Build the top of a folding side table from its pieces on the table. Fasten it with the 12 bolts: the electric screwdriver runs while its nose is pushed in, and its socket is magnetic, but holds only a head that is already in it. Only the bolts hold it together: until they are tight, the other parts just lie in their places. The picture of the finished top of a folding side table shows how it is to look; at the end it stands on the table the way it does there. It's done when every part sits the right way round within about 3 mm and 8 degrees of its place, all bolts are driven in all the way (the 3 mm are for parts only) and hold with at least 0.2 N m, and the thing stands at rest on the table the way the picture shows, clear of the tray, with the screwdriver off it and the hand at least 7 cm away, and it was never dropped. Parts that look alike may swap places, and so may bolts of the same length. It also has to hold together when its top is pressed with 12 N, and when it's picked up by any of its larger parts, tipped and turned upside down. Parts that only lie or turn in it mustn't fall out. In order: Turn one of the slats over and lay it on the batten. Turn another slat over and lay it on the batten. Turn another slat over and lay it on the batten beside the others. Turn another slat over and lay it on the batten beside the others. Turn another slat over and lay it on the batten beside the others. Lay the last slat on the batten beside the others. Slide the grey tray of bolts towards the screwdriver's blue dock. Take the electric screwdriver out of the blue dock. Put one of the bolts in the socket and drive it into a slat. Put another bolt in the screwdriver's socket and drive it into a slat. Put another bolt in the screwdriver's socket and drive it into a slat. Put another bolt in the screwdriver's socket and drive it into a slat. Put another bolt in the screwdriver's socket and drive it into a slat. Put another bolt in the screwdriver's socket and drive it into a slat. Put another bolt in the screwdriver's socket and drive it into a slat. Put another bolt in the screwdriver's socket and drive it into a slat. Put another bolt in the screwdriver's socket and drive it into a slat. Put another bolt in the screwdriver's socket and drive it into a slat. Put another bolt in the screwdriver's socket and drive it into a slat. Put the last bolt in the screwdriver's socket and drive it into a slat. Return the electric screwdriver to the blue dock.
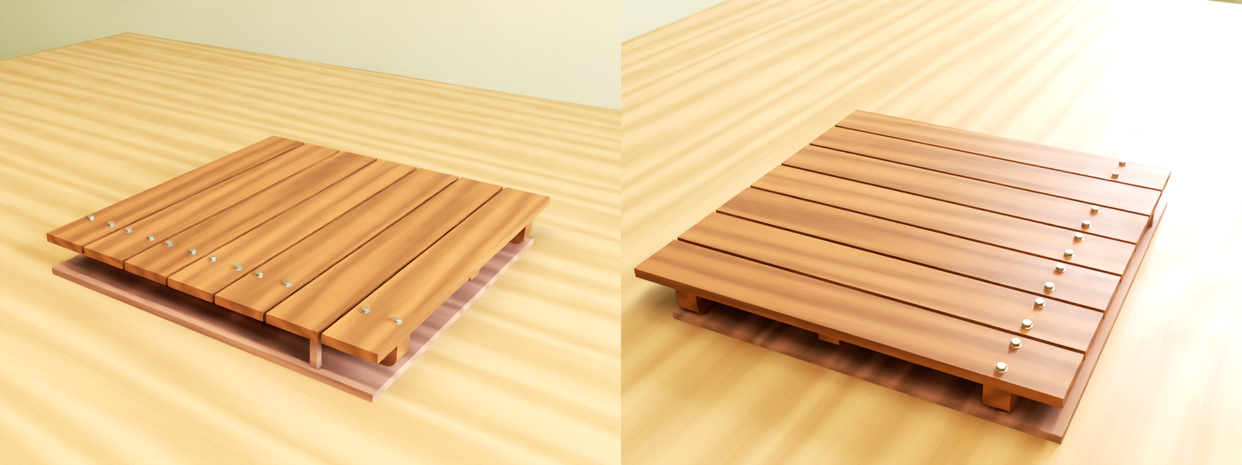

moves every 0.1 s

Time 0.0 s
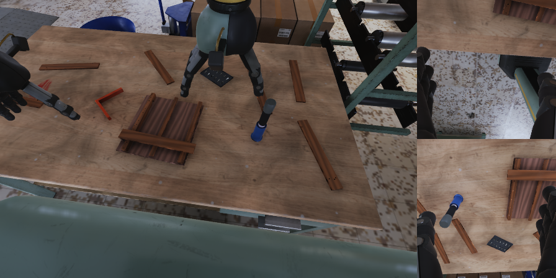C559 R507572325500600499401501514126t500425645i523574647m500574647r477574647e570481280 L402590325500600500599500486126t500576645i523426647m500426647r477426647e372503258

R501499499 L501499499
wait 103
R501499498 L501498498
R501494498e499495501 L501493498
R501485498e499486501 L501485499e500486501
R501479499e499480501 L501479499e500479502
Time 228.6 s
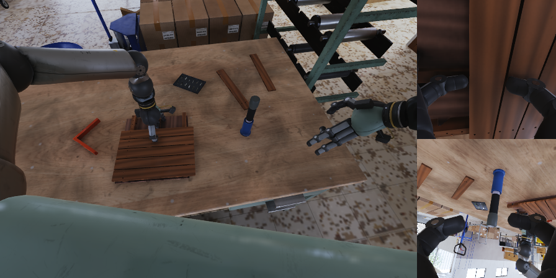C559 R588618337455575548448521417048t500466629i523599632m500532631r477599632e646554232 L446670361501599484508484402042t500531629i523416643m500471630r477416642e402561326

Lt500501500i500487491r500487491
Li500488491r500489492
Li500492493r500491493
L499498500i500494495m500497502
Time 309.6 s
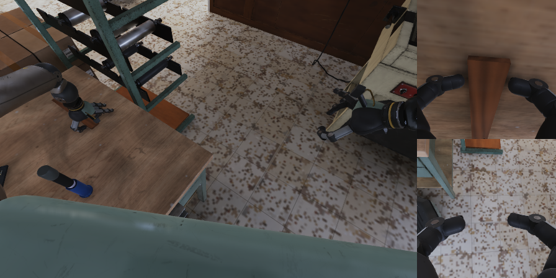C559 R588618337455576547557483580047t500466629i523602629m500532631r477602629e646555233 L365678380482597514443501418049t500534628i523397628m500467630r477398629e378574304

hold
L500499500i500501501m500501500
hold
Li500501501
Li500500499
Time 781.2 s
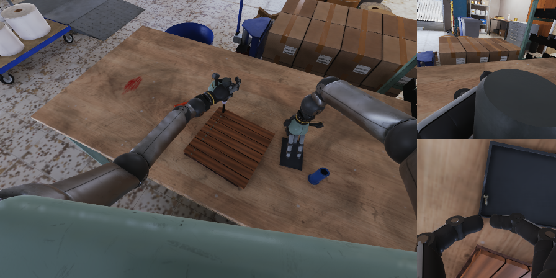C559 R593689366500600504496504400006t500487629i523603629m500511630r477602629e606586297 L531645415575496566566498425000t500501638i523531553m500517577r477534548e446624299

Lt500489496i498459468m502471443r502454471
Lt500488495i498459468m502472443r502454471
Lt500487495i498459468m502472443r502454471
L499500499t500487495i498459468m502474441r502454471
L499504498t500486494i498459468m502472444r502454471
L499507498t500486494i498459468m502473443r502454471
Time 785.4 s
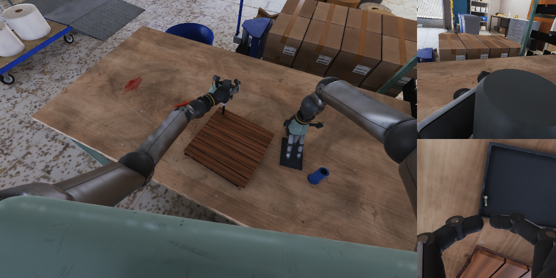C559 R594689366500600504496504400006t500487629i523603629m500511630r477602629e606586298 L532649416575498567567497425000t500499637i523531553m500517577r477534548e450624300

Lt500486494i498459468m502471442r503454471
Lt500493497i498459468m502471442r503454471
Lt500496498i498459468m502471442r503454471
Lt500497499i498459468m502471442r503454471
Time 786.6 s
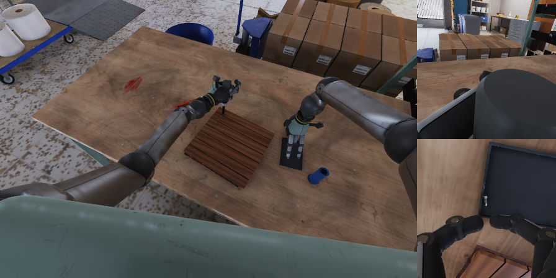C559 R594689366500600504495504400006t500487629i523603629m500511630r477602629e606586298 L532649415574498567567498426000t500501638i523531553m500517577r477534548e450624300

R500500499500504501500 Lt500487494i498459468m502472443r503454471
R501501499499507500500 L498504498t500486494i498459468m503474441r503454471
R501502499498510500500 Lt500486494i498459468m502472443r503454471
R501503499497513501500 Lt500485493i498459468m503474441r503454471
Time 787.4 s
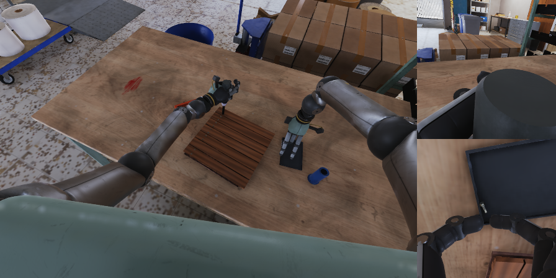C559 R595692366498600498462498408006t500487629i523603629m500511630r477602629e599588301 L532649415574497567567497425000t500498637i523531553m500517577r477534548e450624300

R500502499498510500500 Lt500495498i498459468m502474442r503454471
R499502499499508500500 Lt500497499i498459468m502472444r503454471
R500503499499505500500 Lt500497499i498459468m502473443r503454471
R500505499499503500500 Lt500492497i498459468m502472443r503454471
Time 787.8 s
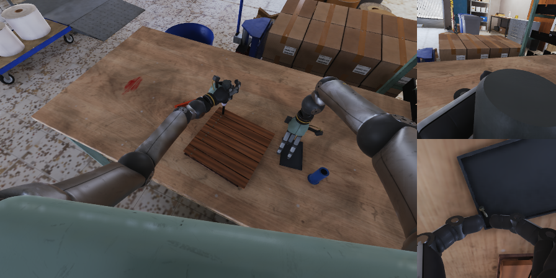C559 R595694367497600496453495412006t500487629i523603629m500511630r477602629e595589303 L532649415574498567567497425000t500502639i523531553m500517577r477534548e450624300

R499504499500501500500 Lt500490496i498459468m502472443r503454471
R499503498 Lt500489495i498459468m502470442r503454471
R500501498 Lt500488495i498459468m503472440r503454471
R499500499 Lt500487495i498459468m502471442r503454471
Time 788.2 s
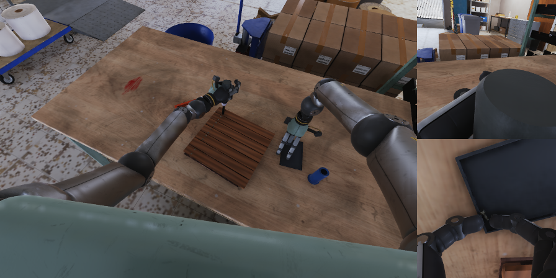C559 R595695367497600496452495412006t500487629i523603629m500511630r477602629e592589304 L532649415574497567567497425000t500501638i523531553m500517577r477534548e450624300

R499500499 Lt500487495i498459468m503472440r503454471
R499501498 Lt500486494i498459468m502471442r503454471
Li498459468m503472440r503454471
R499498498 L499504498t500485493i498459468m502471442r503454471
Rt500500501 Lt500485493i498459468m502471443r503454471
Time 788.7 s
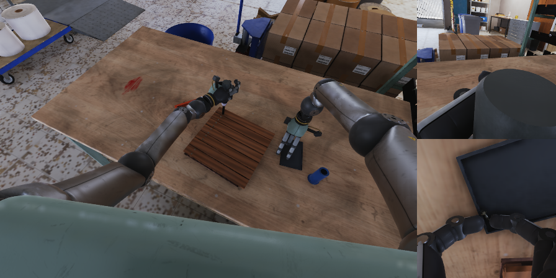C559 R596695367497600496453495412006t500488628i523603629m500511630r477602629e591589305 L532649416575497567567497425000t500500638i523531553m500517577r477534548e450624300

Lt500484492i498459468m502471442r503454471
Lt500486493i498459468m502471442r503454471
Lt500492497i498459468m503473441r503454471
Lt500496499i498459468m502471443r503454471
Li498459468m502471442r503454471
R499500497t500503500m500497500 Lt500495498i498459468m502471442r503454471
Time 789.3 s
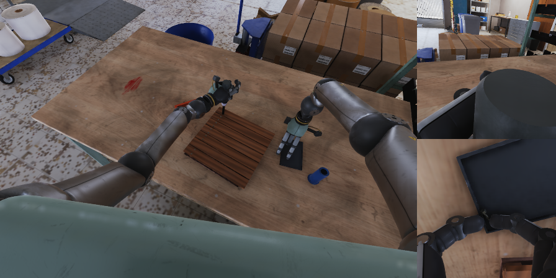C559 R596695367497600496453495412005t500488629i523603629m500511630r477602629e591589305 L532649415575498567567497425000t500502639i523531553m500517577r477534548e450624300

Rt500505500m500495500 Lt500493497i498459468m502471442r503454471
R499500497 Lt500491496i498459468m503472441r503454471
R500500495t500504500m500495500 Lt500490496i498459468m502471443r503454471
R500500493t500499500m500499499 Lt500489496i498459468m503474441r503454471
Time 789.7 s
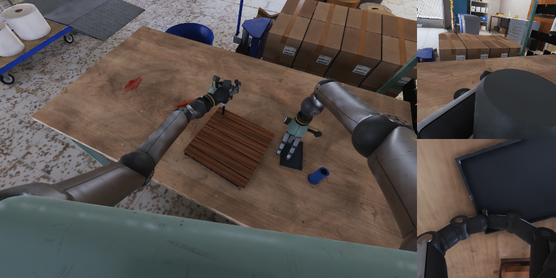C559 R596695366497600496452496412000t500492629i523603629m500507631r477602629e593589304 L532649415575498567567497425000t500502639i523531553m500517577r477534548e450624300

R501500492t500501499i500498502m500496497r500497502 Lt500488495i498459468m502472443r503454471
R501500493t500503498i500494505m500493496r500494505 Lt500488495i498459468m503474441r503454471
R501499494i500494505r500494505 Lt500487494i498459468m502472443r503454471
R500499494t500502499i500494505m500495498r500494505 Lt500486494i498459468m503474441r503454471
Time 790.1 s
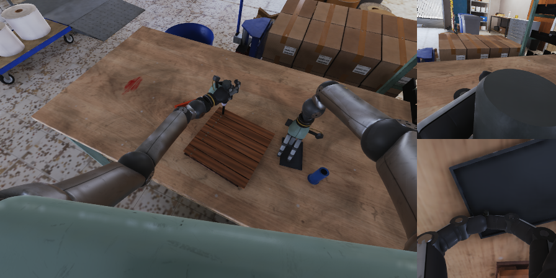C559 R596695364497600496452495412000t500492628i523598633m500505630r477597633e597590301 L532649416575498567567497425000t500500638i523531553m500517577r477534548e450624300

R500500494t500503499i500494505r500494505 Li498459468m502472443r503454471
R501500494i500494505r500493505 Lt500485493i498459468m503474441r503454471
R500500494i500494504m500495497r500493504 Lt500485493i498459468m502472443r503454471
R501500494r500493504 Lt500484492i498459468m503474441r503454471
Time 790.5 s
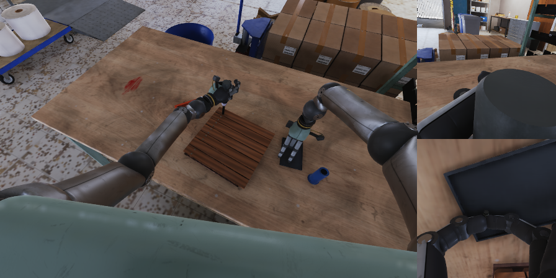C559 R597696362497600496452495412000t500492628i523592638m500505630r477590638e600590299 L532649416575497567567497425000t500499638i523531553m500517577r477534548e450624300

R501500494i500497502r500493504 Lt500484492i498459468m502473443r503454471
R501500494i500495503r500493504 Lt500488494i498459468m502474441r503454471
R502500494i500494504r500493504 Lt500495498i498459468m502472444r503454471
R503501493i500496502r500493504 Lt500497499i498459468m502473443r503454471
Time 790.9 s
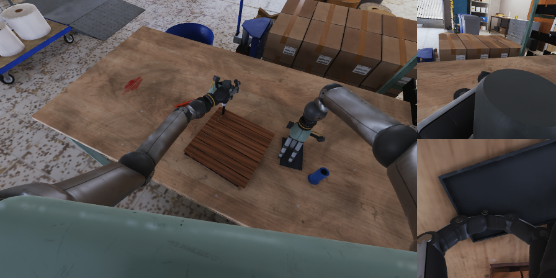C559 R597695360496600496452495413000t500492628i523588641m500505630r477586641e603591298 L532649415575497567567497425000t500499637i523531553m500517577r477534548e450624300

R504501493i500496502r500493504 Lt500494498i498459468m503474441r503454471
R505501494r500493504 Lt500492497i498459468m503474441r503454471
R506502494i500496502r500494503 Lt500490496i498459468m502472444r503454471
R507502494i500496502r500495502 Lt500489496i498459468m503472441r503454471
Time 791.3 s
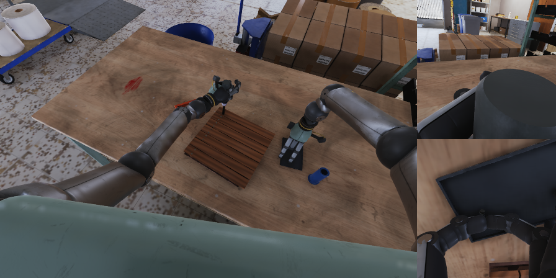C559 R597695359496600496451494413000t500492628i523584642m500505630r477583643e605591297 L532649415575497567567497425000t500501638i523531553m500517577r477534548e451624300

R508502494i500496502 Lt500488496i498459468m502471443r503454471
R509502494i500496502 Lt500487495i498459468m502471442r503454471
R506502496 Li498459468m503472441r503454471
R502501498t500502499i500499500m500496498r500497502 Lt500486494i498459468m502471443r503454471
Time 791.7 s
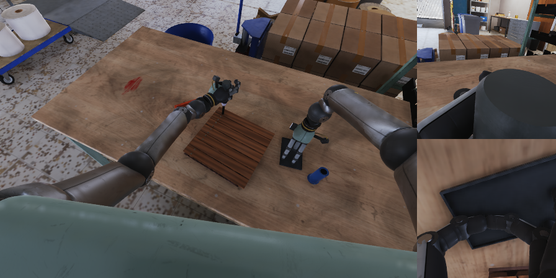C559 R599695358496600496452494413000t500492628i523582643m500505630r477581643e606590296 L532649416575498567567498425000t500500639i523531553m500517577r477534548e450623301

Rt500500499i500508495m500499499r500505497 Lt500485493i498459468m502471442r503454471
R499500500t500497500i500510494m500504500r500512493 Li498459468m503472441r503454471
Rt500496501i500518488m500505501r500518488 Lt500484492i498459468m503473440r503454471
Rt500503501i500515489m500497501r500517488 Lt500486494i498459468m503473440r503454471
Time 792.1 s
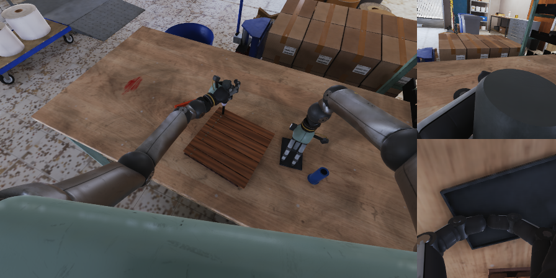C559 R599695358497600496452495412002t500490629i523596635m500509630r477595635e606590295 L532649416575498567567497425000t500499638i523531553m500517577r477534548e450624300

R499500499t500502500i500509493m500497499r500510493 Lt500486493i498459468m503473440r503454471
Rt500504498i500498501m500493497r500499501 Lt500487494i498459468m503473440r503454471
Rt500504498i500494505m500493496r500494505 Li498459468m503473440r503454471
Ri500494505 Lt500486493i498459468m503473440r503454471
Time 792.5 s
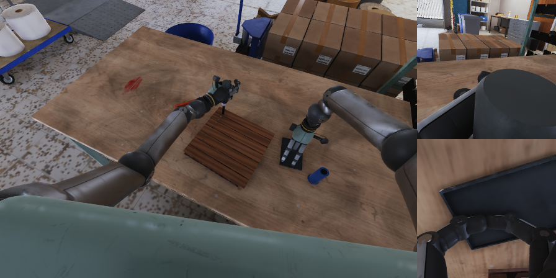C559 R599695358497600496453495412000t500492628i523598633m500506630r477598633e606591295 L532649416575498567567497425000t500499638i523531553m500517577r477534548e450624300

Rt500503498i500494505r500494505 Li498459468m503473440r503454471
Rt500503498i500493505r500493505 Lt500485493i498459468m503473440r503454471
Ri500493504 Lt500485493i498459468m503473440r503454471
Ri500494504r500495504 Lt500486494i498459468m503473440r503454471
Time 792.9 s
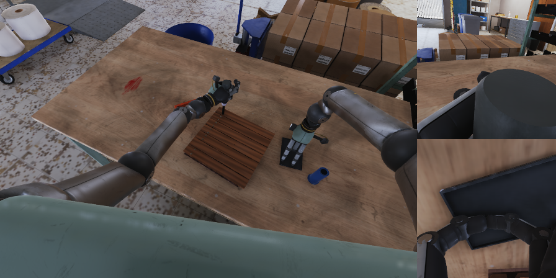C559 R599695358497600496452495412000t500492628i523590639m500505630r477591639e606591295 L532649416575498567567497425000t500499637i523531553m500517577r477534548e450624300

Ri500493504r500494503 Lt500494498i498459468m503473440r503454471
Ri500493504r500495503 Lt500497499i498459468m503473440r503454471
Ri500495503 Li498459468m503473440r503454471
R499500498i500495503r500495503 Li498459468m502471443r503454471
R498501497 Lt500492497i498459468m502472443r503454471
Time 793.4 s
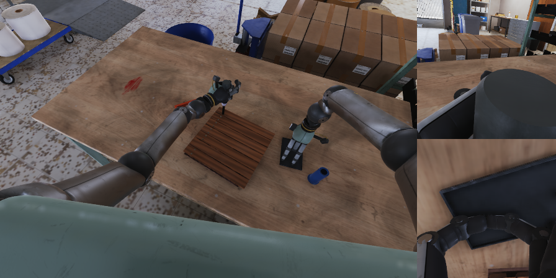C559 R599695358497600496453495412000t500492628i523586642m500505630r477586642e606590295 L532649416575498567567497425000t500502639i523531553m500517577r477534548e450623300

R497501496i500496502r500496502 Lt500491496i498459468m503472440r503454471
R498501496i500499500m500495497r500499500 Lt500490496i498459468m502470443r503454471
Rt500500499i500507496m500499498r500507495 Lt500489496i498459468m502471443r503454471
R499501498t500497500i500516489m500503500r500516489 Lt500488495i498459468m502472443r503454471
